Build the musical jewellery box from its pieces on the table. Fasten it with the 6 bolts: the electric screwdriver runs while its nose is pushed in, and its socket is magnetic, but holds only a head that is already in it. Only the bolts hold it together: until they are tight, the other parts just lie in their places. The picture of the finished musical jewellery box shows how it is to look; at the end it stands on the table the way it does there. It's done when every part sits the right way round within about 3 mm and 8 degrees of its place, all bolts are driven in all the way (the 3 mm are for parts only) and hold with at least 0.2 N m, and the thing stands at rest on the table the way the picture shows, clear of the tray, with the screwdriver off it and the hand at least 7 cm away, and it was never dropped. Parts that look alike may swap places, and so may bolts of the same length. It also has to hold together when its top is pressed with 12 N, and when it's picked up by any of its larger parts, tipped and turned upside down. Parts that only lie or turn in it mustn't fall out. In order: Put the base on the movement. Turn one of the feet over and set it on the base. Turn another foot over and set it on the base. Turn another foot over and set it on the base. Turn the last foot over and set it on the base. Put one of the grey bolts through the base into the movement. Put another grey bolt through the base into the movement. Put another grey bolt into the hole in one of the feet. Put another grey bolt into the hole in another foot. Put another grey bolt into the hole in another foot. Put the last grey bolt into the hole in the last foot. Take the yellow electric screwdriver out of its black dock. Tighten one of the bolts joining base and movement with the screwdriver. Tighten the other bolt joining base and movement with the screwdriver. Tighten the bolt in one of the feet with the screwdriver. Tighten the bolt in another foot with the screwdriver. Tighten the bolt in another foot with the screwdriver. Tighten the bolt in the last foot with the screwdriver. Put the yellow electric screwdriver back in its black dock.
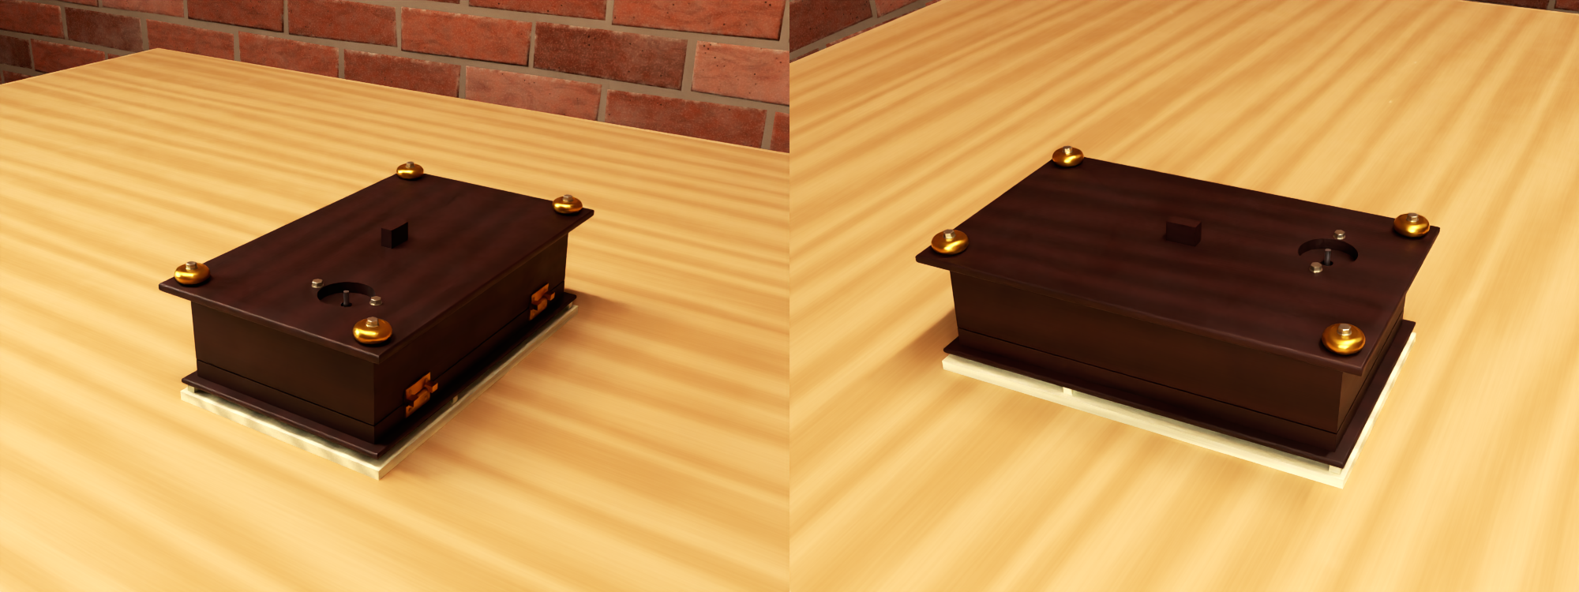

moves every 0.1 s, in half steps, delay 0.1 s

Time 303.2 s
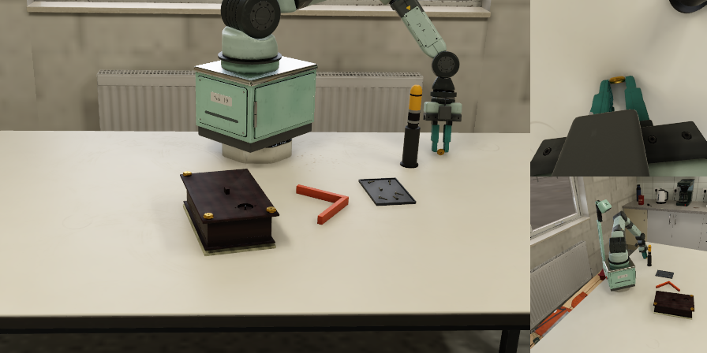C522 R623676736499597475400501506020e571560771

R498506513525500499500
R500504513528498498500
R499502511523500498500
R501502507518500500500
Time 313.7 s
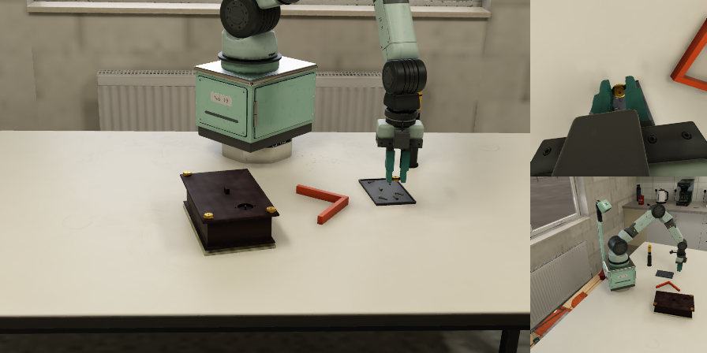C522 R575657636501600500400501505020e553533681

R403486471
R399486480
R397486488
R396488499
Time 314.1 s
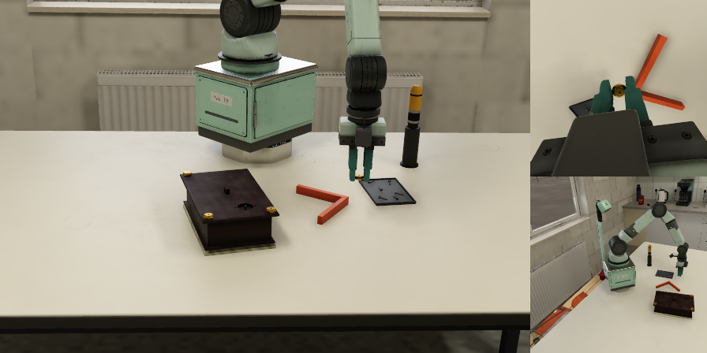C522 R553654628501600500400501504020e541527674

R394490509
R396492523
R399492531
R397492539
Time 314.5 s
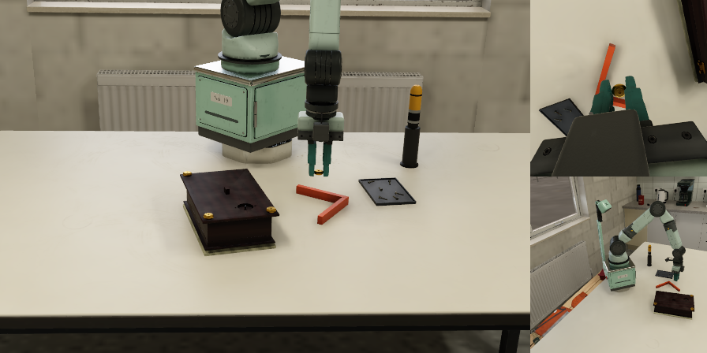C522 R529651630501600499400501504020e527521670

R401492546502498501500
R402490548
R404490547
R410494544
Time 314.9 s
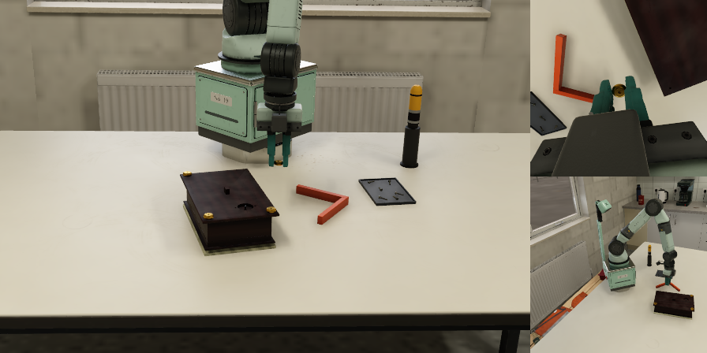C522 R507649639500600500400500503020e511515669

R420496537
R445506527
R471518515
R488518506499500502500
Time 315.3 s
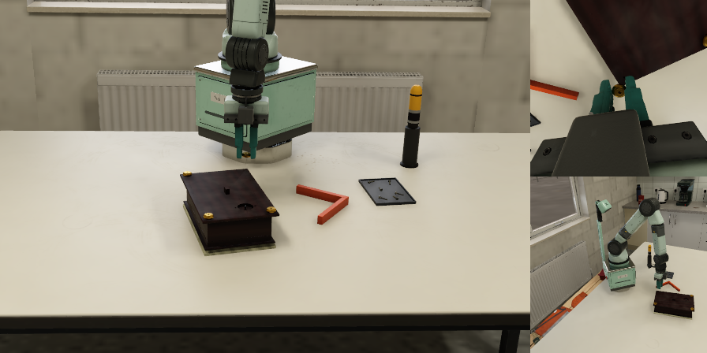C522 R492648646500600500400500503020e497512670

hold
hold
hold
hold
hold
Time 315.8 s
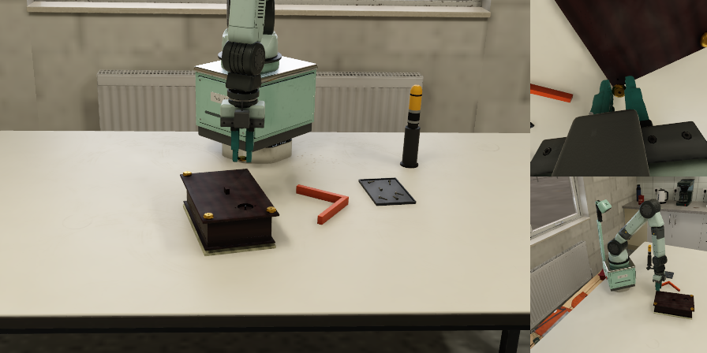C522 R490651647500600500400500503020e496513668

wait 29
R500504500501500498490
R501516498
R503526499500500500500
R502526501
R502522501
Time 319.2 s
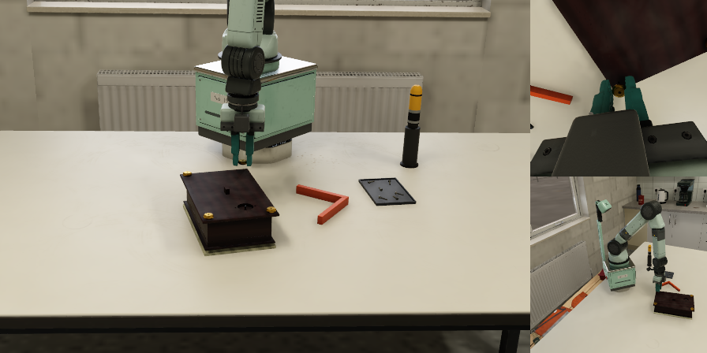C522 R490654647500600500400500503019e495516665

R501516498
R501508498
hold
R500500500500500500515
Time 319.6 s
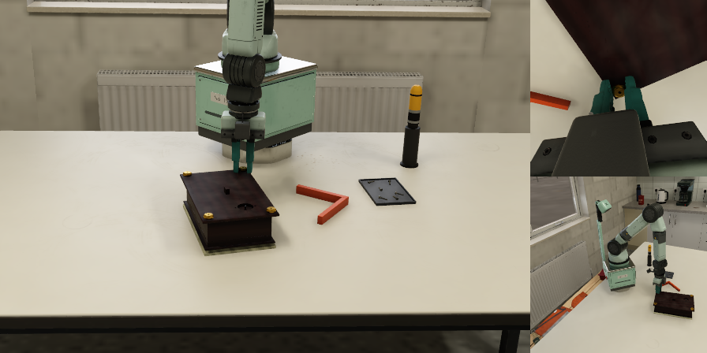C522 R490657647500600500400500503019e494518662

R499500502500500500508
hold
hold
hold
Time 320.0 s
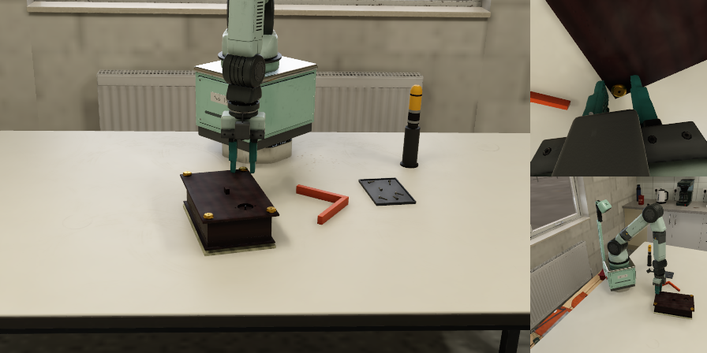C522 R490658647500600500400500503027e493518662

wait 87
R506488501
R514472502502498501490
R542476509504496500500
R572496517509496500500
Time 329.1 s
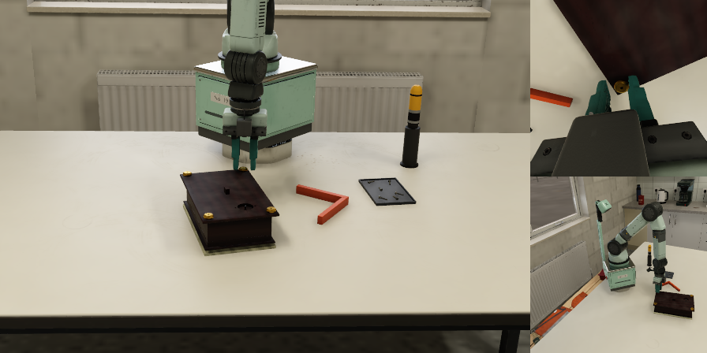C522 R492655648500600500400500503024e496516665

R591506519512494499500e590510505
R597508520513494500500
R601510521513494500500
R598510522513492502500
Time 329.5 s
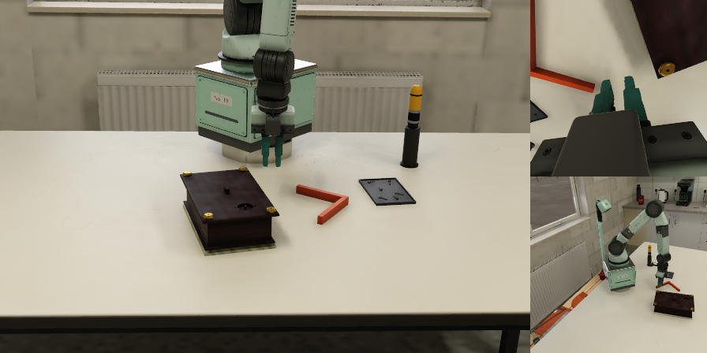C522 R509655651500600508400500499017e513517667

R600508523511492501500
R602506527512494499500
R602506527513494500500
R604508528513492500500
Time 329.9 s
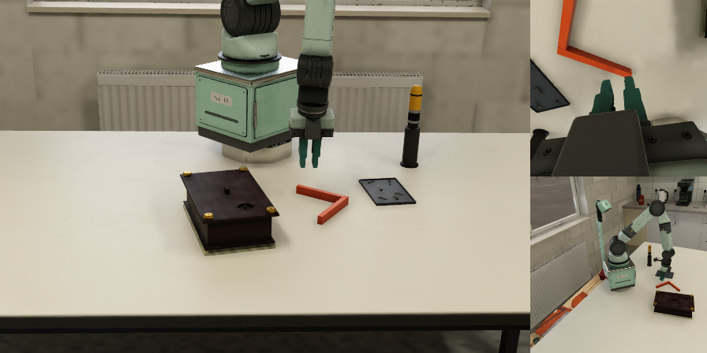C522 R530657656499599516400500494017e531521672

R600510523513492502500
R600510523513494502500
R603510525513494500500
R602510524512494499500
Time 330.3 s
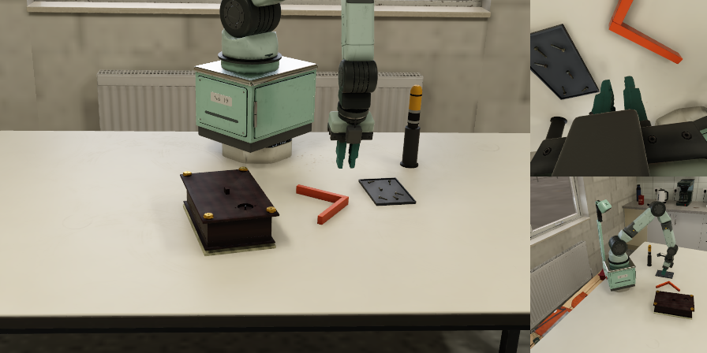C522 R549658661497597525401500489017e545527677

R589520522511494501500
R567532518508494502500
R540538510
R516536503
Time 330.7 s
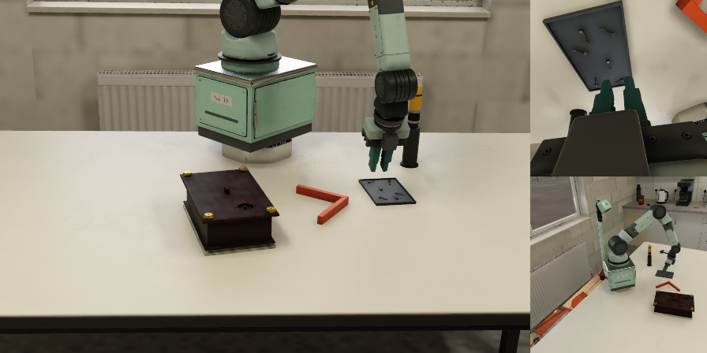C522 R571663666494594533401500484017e555535680

R503524499
R498510499
hold
hold
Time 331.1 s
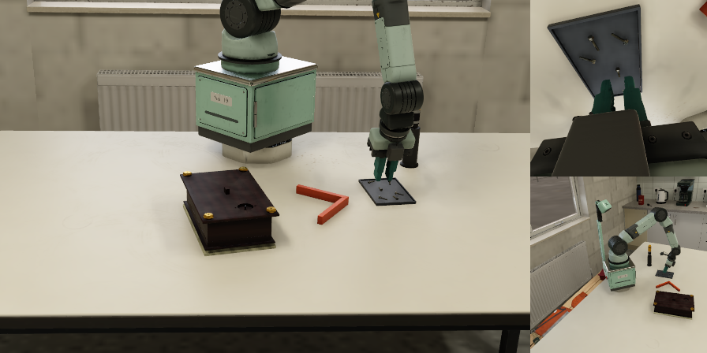C522 R573668667494594533401500484017e557540679

hold
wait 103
R499504502
R498518508
R497528512
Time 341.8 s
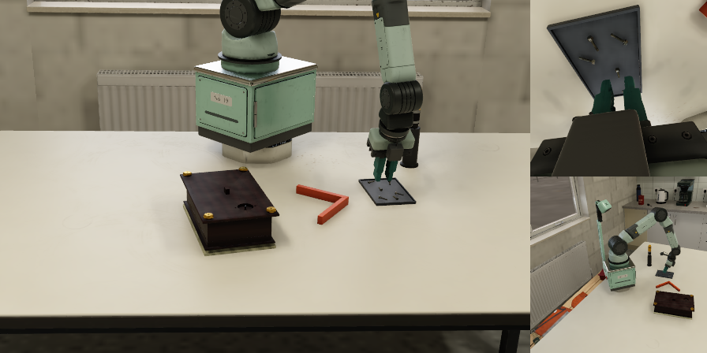C522 R573668667495594533401500484017e557540679

R497528512
R498524508
R500518504
R501514503
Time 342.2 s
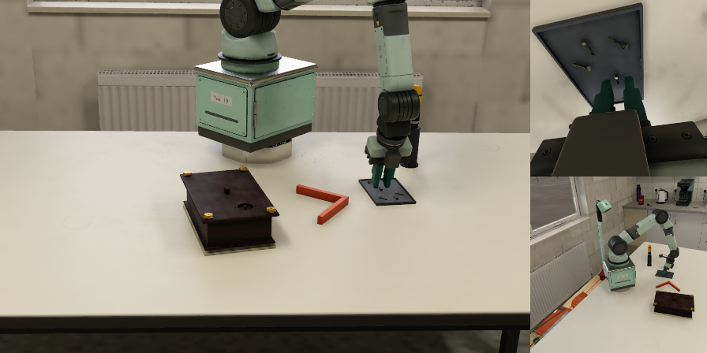C522 R572674669494594533401500484017e558544677

hold
hold
R500502500500500500483
hold
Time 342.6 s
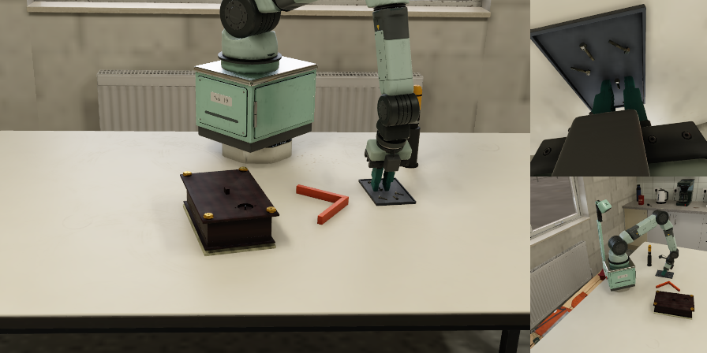C522 R572675669495594533401500484017e558545677

hold
R500500500
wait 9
R500498500
R500488500500504500500
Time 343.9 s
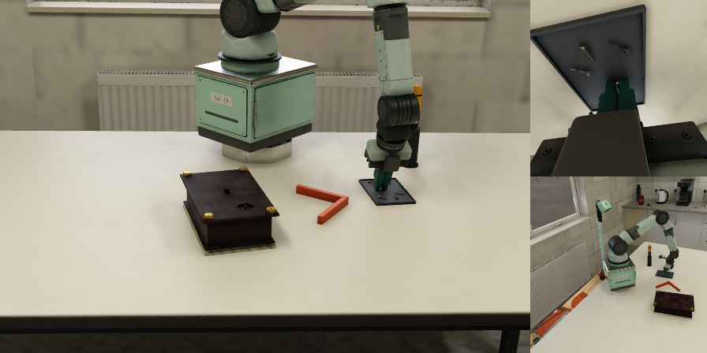C522 R572676669495594533401500484006e558545677

R499482502500508500500
R502486501500516500500
R503494499500524500500
R503500499500530500500
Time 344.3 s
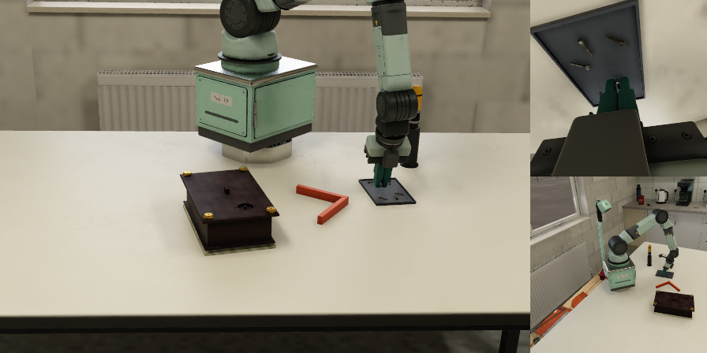C522 R572673670496594533401500488006e557542677

R503500499501536498500
R503500499501536498500
R503500499500534500500
R504498500500534500500
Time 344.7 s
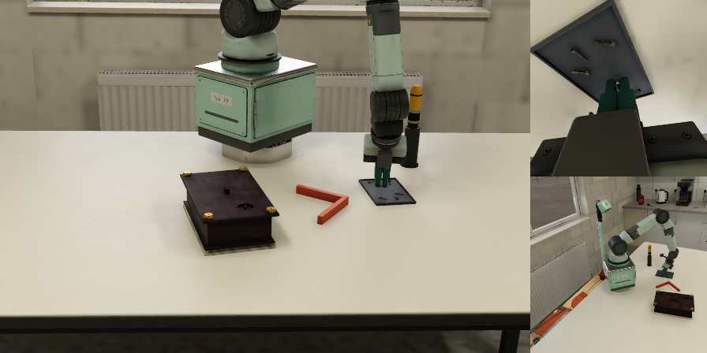C522 R573673669505594534401501514006e554541674

R504498500500534500500
R503500499500532500500
R503502499500526500500
R503506499500518500500
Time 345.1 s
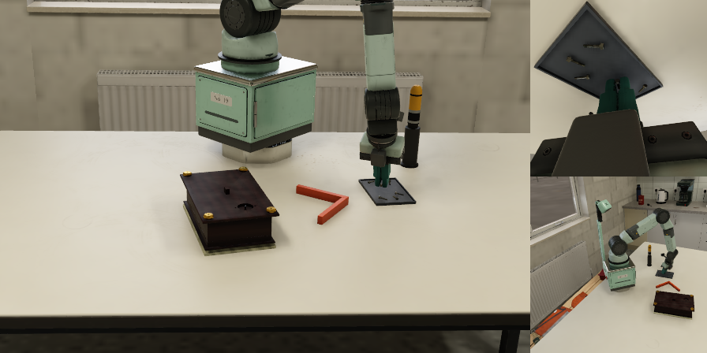C522 R573673669513594531407500538006e551540672

R501512498500510500500
R501514498
R501512498
hold
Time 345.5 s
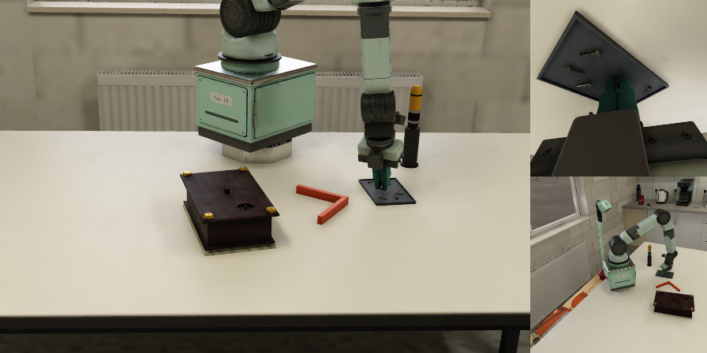C522 R574675669516594530411500546006e551541671

R500502500500500500514
R499500502500500500511
hold
hold
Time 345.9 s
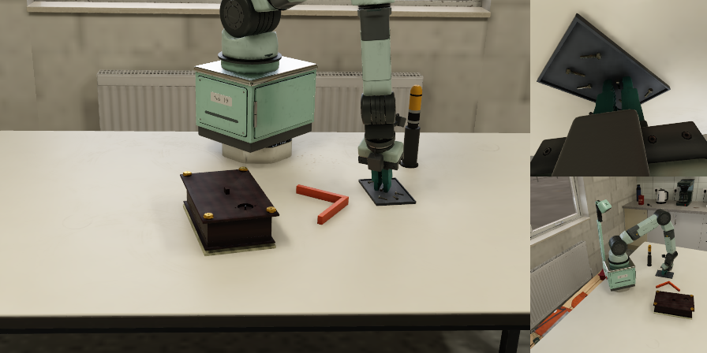C522 R574675669516594530411500546017e551542670

hold
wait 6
R502500501503500499500
R503498499506500496500
R501496498512500493500
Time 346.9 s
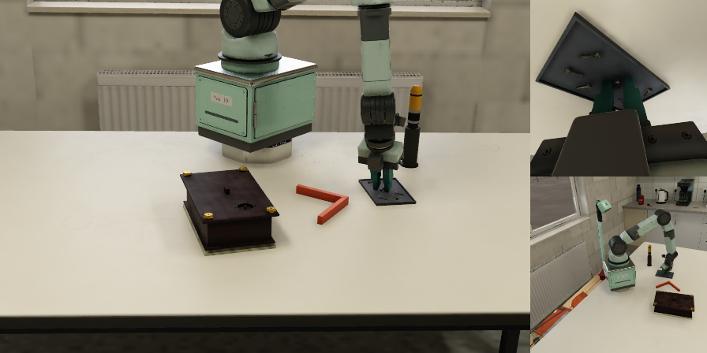C522 R574675669516594531411500546017e550542670

R500496500520500490500
R500496500526500488500
R500496500529500485500
R498496499530500483500
